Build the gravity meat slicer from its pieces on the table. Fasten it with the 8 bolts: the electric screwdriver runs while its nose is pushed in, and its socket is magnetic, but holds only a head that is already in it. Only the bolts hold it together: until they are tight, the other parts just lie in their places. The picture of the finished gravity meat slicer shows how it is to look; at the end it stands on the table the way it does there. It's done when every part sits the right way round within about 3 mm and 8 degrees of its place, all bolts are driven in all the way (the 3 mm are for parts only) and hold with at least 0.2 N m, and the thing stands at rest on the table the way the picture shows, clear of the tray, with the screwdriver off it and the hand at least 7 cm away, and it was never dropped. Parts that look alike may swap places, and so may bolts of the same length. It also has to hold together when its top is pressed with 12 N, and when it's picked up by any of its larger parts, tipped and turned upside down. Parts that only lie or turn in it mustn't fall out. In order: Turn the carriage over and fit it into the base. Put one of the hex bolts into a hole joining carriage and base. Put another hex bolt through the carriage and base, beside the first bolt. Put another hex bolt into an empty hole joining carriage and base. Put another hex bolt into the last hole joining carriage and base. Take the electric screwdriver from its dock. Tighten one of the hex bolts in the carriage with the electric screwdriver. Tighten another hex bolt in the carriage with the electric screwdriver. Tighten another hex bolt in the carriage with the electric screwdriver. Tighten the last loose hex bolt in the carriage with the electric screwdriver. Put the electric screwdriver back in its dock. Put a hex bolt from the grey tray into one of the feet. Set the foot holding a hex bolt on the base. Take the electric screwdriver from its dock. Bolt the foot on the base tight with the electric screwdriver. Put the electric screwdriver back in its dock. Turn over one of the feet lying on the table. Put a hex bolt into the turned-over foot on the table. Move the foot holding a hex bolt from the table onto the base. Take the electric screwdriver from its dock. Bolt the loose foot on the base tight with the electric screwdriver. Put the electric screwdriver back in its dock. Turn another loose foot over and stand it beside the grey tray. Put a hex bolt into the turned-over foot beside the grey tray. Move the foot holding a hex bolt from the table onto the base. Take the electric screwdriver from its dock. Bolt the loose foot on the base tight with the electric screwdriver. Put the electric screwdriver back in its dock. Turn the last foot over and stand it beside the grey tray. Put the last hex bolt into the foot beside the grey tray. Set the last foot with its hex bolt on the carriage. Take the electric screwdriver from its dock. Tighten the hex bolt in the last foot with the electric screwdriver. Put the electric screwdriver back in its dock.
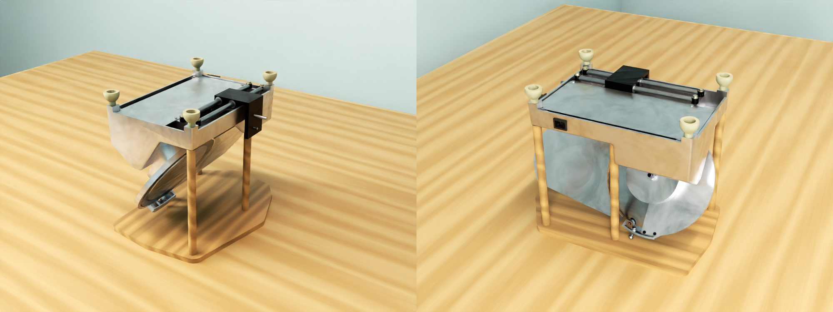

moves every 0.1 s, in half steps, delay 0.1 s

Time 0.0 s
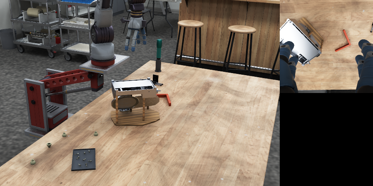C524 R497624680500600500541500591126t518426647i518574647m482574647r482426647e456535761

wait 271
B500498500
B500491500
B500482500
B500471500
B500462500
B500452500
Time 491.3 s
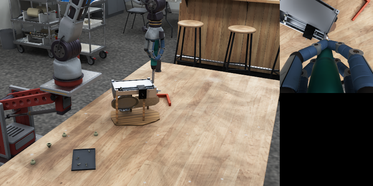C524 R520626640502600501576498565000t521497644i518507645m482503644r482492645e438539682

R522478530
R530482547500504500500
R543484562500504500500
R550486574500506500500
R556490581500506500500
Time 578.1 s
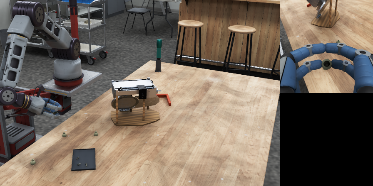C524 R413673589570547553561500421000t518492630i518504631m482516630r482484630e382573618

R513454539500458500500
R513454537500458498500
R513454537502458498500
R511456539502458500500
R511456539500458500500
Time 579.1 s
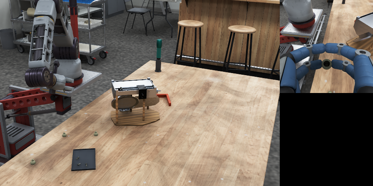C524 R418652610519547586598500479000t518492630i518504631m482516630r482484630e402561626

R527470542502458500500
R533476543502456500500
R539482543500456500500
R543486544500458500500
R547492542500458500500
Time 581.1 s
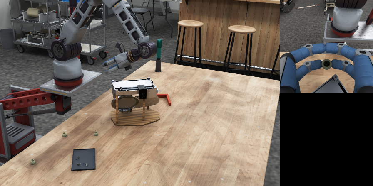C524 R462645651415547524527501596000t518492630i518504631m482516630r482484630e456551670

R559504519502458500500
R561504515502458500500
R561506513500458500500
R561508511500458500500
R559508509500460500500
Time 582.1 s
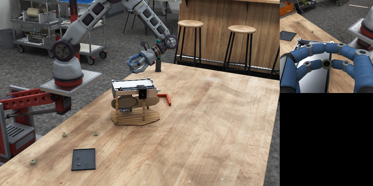C524 R492648656421546461456500590000t518492630i518504631m482516630r482484630e471557691

R559506511498458500500
R556504508500460500500
R552506508500462500500
R546504506500468498500
R536504505500474500500
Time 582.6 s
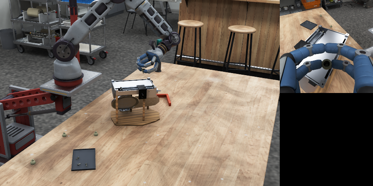C524 R505649657436546438430500572000t518492630i518504631m482516630r482484630e473559698

R524502502500482500500
R514502501500488500500
R506502500
hold
hold
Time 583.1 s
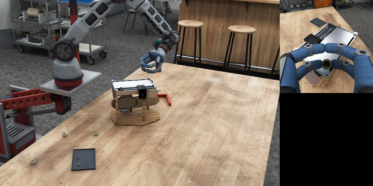C524 R510650657444546431422500563000t518492630i518504631m482516630r482484630e473559701

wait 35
R502502502
R504504502
R506508504
R506512506
R506516506502500500500
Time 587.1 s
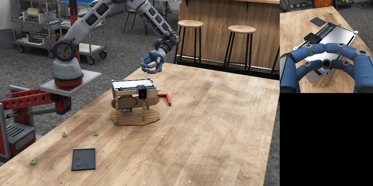C524 R511651658444546431422500563000t518492630i518504631m482516630r482484630e475560701

R506514504
R504510502
R502508502
hold
hold
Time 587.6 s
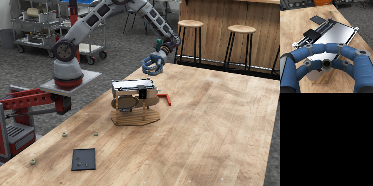C524 R512654659444547432423499563000t518492630i518504631m482516630r482484630e476562702

hold
hold
hold
hold
hold
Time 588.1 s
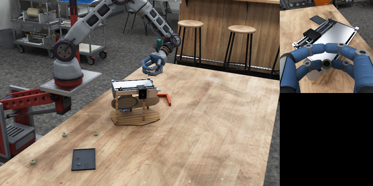C524 R511654659444547432423499563000t518492630i518504631m482516630r482484630e476561702

hold
hold
hold
hold
hold
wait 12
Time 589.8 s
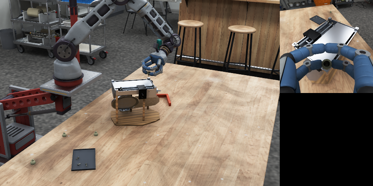C524 R511654659444547432423499563000t518492630i518504631m482516630r482484630e476561702

hold
hold
hold
hold
hold
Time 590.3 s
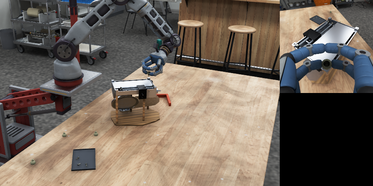C524 R511654659444547432423499563000t518492630i518504631m482516630r482484630e476561702

hold
hold
hold
hold
hold
hold
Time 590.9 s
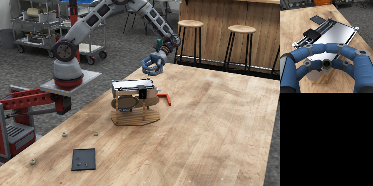C524 R511654659444547432423499563000t518492630i518504631m482516630r482484630e476561702

hold
hold
hold
R500502500
R500506500502500500500
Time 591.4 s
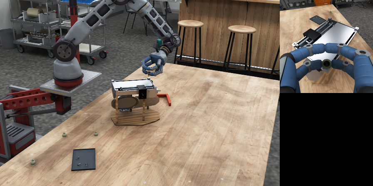C524 R511654659444547432423499563000t518492630i518504631m482516630r482484630e476562702

R500508500504500500500
R500508500
R500506500502500500500
hold
hold
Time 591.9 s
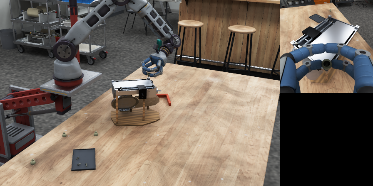C524 R511656659444548433423498563000t518492630i518504631m482516630r482484630e477562701

hold
hold
hold
hold
hold
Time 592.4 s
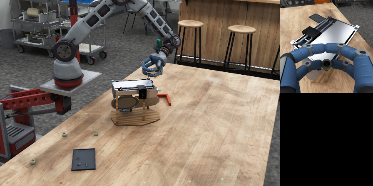C524 R511656659444548433423498563000t518492630i518504631m482516630r482484630e477562701

hold
hold
hold
hold
hold
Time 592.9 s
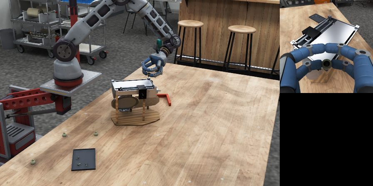C524 R511656659444548433423498563000t518492630i518504631m482516630r482484630e477562701

hold
hold
hold
hold
hold
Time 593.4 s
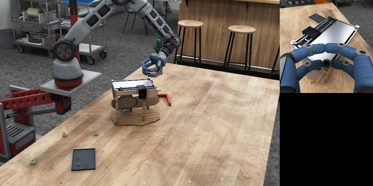C524 R511656659444548433423498563000t518492630i518504631m482516630r482484630e477562701

hold
hold
hold
hold
hold
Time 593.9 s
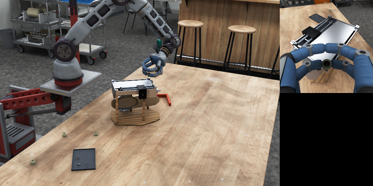C524 R511656659444548433423498563000t518492630i518504631m482516630r482484630e477562701

hold
R500502500
R500504500
R500506500
R500508500
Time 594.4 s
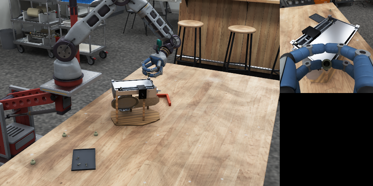C524 R511656659444548433423498563000t518492630i518504631m482516630r482484630e477562701

R500508500
R500508500
hold
R500502500
hold
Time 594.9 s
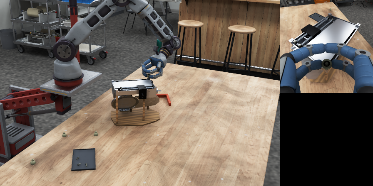C524 R511658659444548433423498563000t518492630i518504631m482516630r482484630e478563701

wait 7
Rt500502499i500496498m500496499r500503499
Rt500496500i500504500m500499500r500500499
Rt500489501i500514500m500504500r500495500
Rt500487500i500517500m500506500r500494500
Rm500506500r500494500
Rt500495500i500508500r500497500
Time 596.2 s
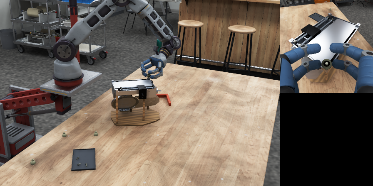C524 R511658659444548433423498563020t518481631i518517631m482520630r482480630e478563701

Rt500498500m500501500
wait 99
R500496500
R500488500
R500482500
R502474502
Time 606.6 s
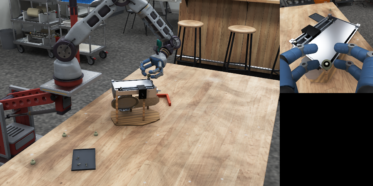C524 R511656659444548433423498563028t518478631i518522631m482522630r482478630e477562701

R504470502502502500500
R511466511504504498500t500497500i500504500m500503500r500497500
R521468520506506494500t500493500i500507500m500507500r500493500
R535470537511510489500t500490501i500510501m500510501r500490501
R546474550515516483500t500489505i500511505m500511505r500488505
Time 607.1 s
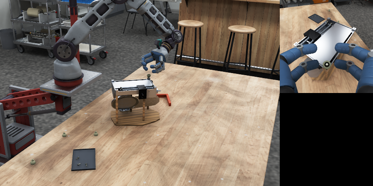C524 R514649661443551435424498565034t518475631i518525631m482525630r482476630e474560702

R557478565520520479500t500489510i500511510m500511510r500489510
R560480573522522478500t500491512i500512513m500508512r500492512
R560484579520522477500t500491510i500507509m500508510r500492510
R558486583520522477500t500490506i500511506m500512507r500488507
R555492587518524475500t500489503i500511503m500513504r500487504
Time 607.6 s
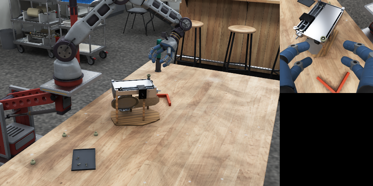C524 R529644680445571456437499577069t518457645i518543644m482542644r482458644e477562705

R553494590516524475500t500489501i500513502m500513502r500487502
R549498594514524477500t500491500i500510501m500510500r500490500
R544498598514524477500t500493500m500506500r500494500
R540500597514524477500
R536498599512524477500
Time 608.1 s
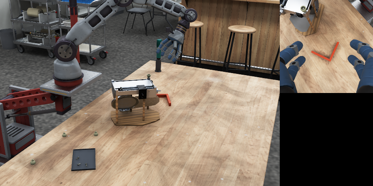C524 R541643705455586477453499589099t518443647i518557647m482557647r482443647e479565710

R532500599510524477500
R526498602508524479500
R522500602508524479500
R518502604506524480500
R512500605506524480500
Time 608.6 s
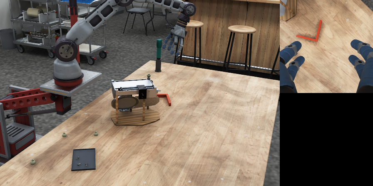C524 R549643731469595492473500596100t518442647i518558647m482558647r482442647e478565718

R509498609503522482500
R505496609503522482500
R503500609503524484500
R498500606503524484500
R496500606501524486500
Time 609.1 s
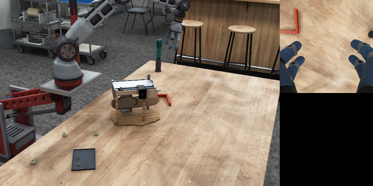C524 R551643758482598499493500600100t518442647i518558647m482558647r482442647e474564729

R492498606501522486500
R488500607501522488500
R482500605499524490500
R480504605499524490500
R476502604499524490500
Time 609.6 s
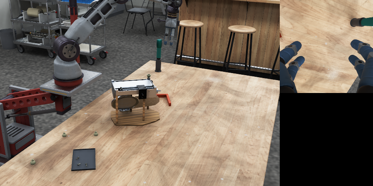C524 R548643785492600501513500599100t518442647i518558647m482558647r482442647e470566741

R474500604499524492500
R472498602500522494500
R472500600500522496500
R471500590500520496500
R474502576498518498500
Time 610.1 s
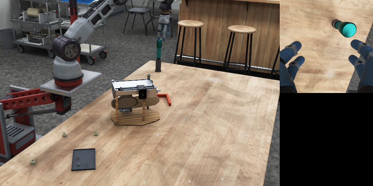C524 R542643809498600501531500595100t518442647i518558647m482558647r482442647e467571752

R480498555500512498500
R487500537500508498500
R492498519
R497500510500502500500
hold
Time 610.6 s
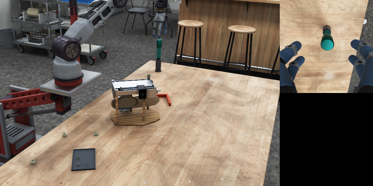C524 R537643822500600500541500591100t518442647i518558647m482558647r482442647e466575759

hold
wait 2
Rt500497500i500504500m500503500r500497500
Rt500491501i500509501m500509501r500491501
Rt500488500i500514500m500513500r500487500
Rt500489500i500512500m500513500r500488500
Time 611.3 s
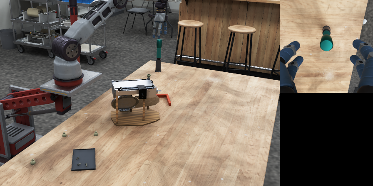C524 R537643822500600500541500591117t518433647i518567647m482566647r482433647e466576759

Rt500493499
Rr500497500
Ri500501500
hold
hold
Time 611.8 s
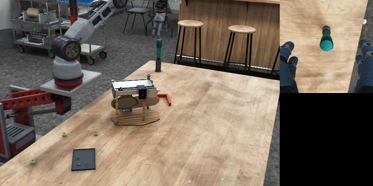C524 R537643822500600500541500591126t518426646i518574647m482574647r482426647e466576759

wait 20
R500502500
R500506500
R500514500t501504501i500497500m500497500r500503500
R500524500t501507501i500493500m500493500r500506500
R500534500t500510500i500491499m500490499r500509499
R500546500t500510499i500490499m500490499r500510499
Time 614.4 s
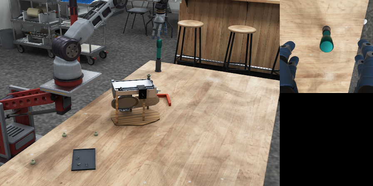C524 R537647822500600500541500591122t519431647i518569647m482569647r482431647e466576760

R500556500t500508499i500490499m500490499r500510499
R500564500t500506500i500489500m500490500r500510500
R500568500t500505500i500489500m500489500r500511500
R500572500t500506500i500489500m500489500r500511500
R500568502t500507500i500488500m500488500r500512500
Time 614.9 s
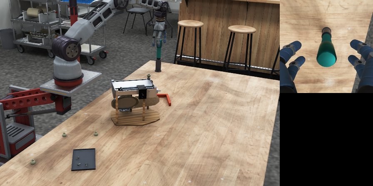C524 R537660822500600500541500591096t519442647i518555646m482555647r482445646e468579761

R500558500t500507500i500488500m500488500r500512500
R500546500t500508500i500489500m500489500r500511500
R500532500t500508500i500495500m500495500r500505500
R500518500t500509500i500496500m500496500r500504500
R500508500t500509500
